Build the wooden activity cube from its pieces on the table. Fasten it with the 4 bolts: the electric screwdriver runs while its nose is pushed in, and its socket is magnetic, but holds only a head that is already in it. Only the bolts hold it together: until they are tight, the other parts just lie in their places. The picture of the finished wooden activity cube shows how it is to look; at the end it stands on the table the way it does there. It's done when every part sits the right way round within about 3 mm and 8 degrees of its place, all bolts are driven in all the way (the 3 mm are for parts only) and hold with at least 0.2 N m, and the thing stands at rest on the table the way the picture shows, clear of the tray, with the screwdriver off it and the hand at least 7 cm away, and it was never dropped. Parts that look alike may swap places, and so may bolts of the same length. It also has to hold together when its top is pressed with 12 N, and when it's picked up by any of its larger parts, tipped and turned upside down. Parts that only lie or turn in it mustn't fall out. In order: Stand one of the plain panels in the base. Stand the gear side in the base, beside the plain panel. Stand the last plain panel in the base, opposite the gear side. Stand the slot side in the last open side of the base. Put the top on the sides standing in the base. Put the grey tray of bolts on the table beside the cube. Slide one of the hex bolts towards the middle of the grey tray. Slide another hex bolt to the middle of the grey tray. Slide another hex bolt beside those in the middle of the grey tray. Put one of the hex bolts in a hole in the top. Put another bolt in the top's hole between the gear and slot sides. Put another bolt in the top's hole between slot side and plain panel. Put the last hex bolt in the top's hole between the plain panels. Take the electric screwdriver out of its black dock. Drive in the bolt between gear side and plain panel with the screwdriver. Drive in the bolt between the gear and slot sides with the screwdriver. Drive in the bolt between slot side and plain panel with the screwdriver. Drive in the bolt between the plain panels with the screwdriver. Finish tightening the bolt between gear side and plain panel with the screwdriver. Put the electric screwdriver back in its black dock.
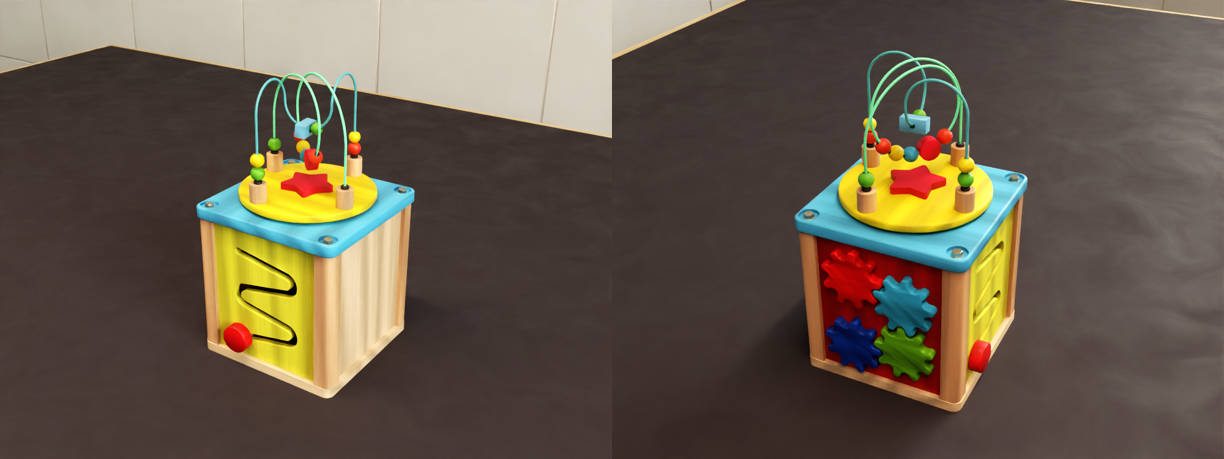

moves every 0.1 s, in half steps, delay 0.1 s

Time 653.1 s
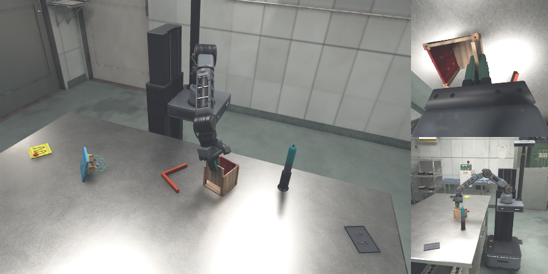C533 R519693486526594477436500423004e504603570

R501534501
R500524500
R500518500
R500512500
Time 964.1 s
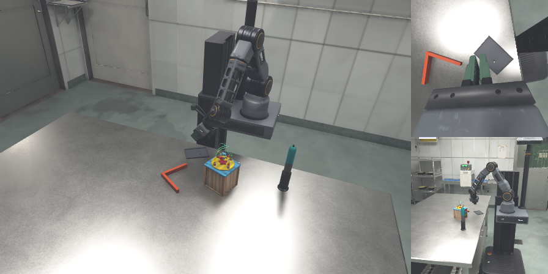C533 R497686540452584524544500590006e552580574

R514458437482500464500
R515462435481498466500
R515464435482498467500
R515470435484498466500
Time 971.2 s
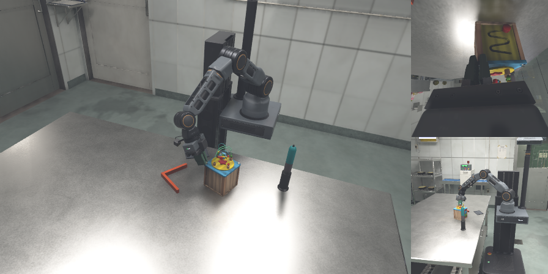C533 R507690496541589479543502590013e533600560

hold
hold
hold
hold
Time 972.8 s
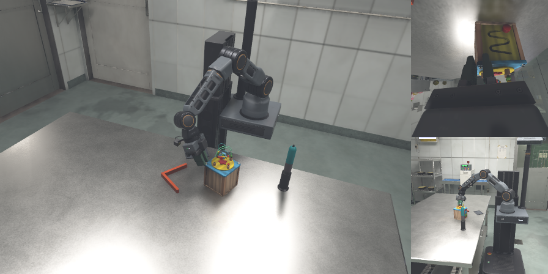C533 R507690496541589479543502590015e533600560

hold
hold
hold
hold
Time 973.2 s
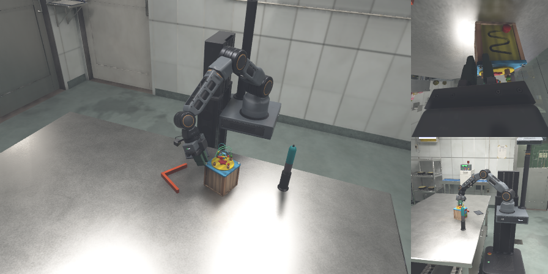C533 R507690496541589479543502590015e533600560

hold
hold
hold
hold
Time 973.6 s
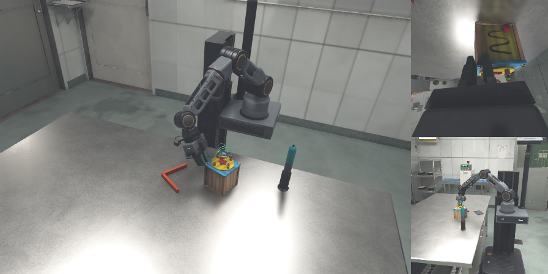C533 R507690496541589479543502590015e533600560

hold
hold
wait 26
R499484501
R493462504500500500518
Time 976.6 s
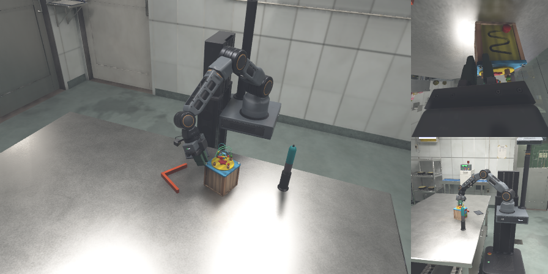C533 R507689496541589479543502590015e533600561

R489440505
R484430507501500501500
R484432515505500509500
R485440528511500520500
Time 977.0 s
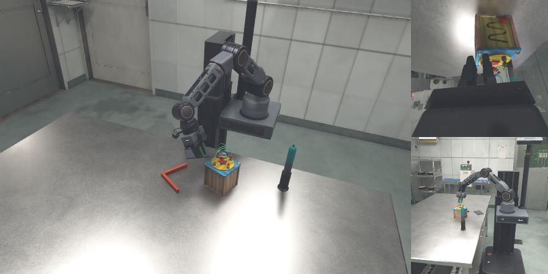C533 R504677497540590480543502590017e536594565

R491458537515500527500
R491476539516500531500
R492492544516500534500
R493500548518502536500
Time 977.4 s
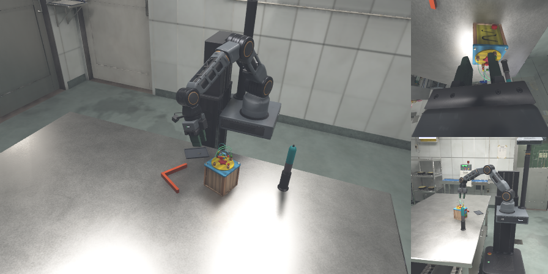C533 R502670505521597489543501590033e542586570

R496506551518502536500
R499512554518500533500
R500520558518500533500
R499524559518500536500
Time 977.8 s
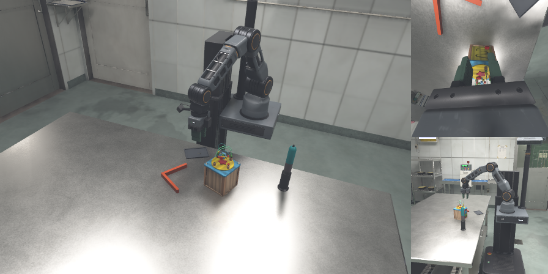C533 R501672518493600503544501590033e549580575

R497530561518500536500
R500532561516502534500
R500536561516502534500
R499538559519500534500
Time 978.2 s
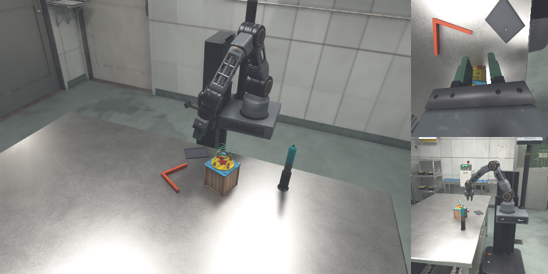C533 R501678529471595513544501590033e553578577

R499542557519500534500
R499544554518502536500
R502544551518502536500
R502544545516500534500
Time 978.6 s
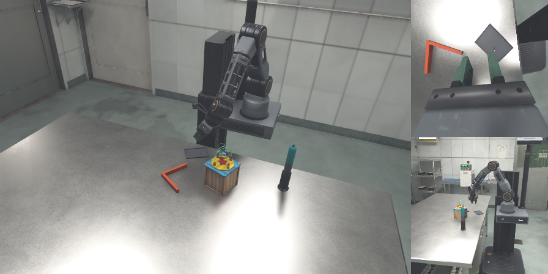C533 R501687541449582525545500589033e553580572

R503548538516500534500
R502552534516502534500
R499560525512502527500
R498564516508500517500
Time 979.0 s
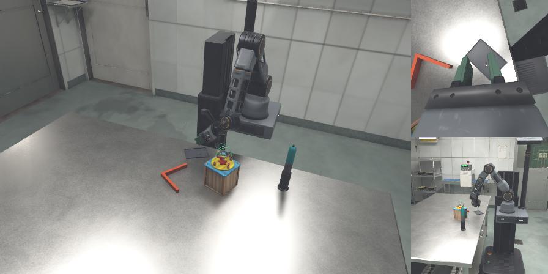C533 R501698549431564535545500589033e550590560

R498558507
R501546501
R501530499500500500500
hold
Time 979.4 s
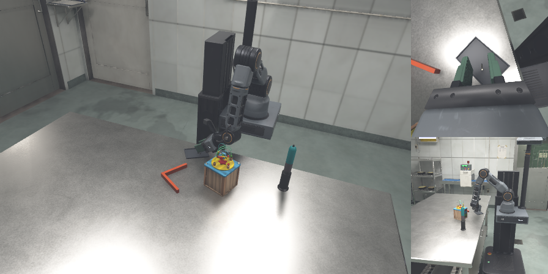C533 R501709550428559536545500589033e547599553

R500502500
hold
hold
hold
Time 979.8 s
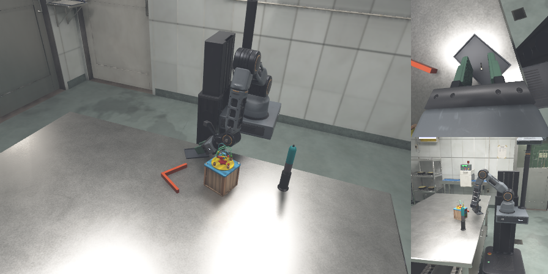C533 R501710550428559536545500589033e547599553

hold
hold
hold
hold
hold
R500500500500500500478
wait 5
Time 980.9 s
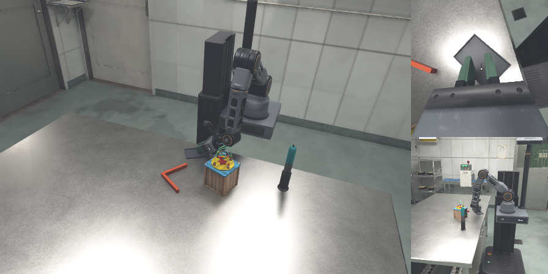C533 R501710550428559536545500589013e547599553

hold
hold
R500504500
R499514499
R497520500
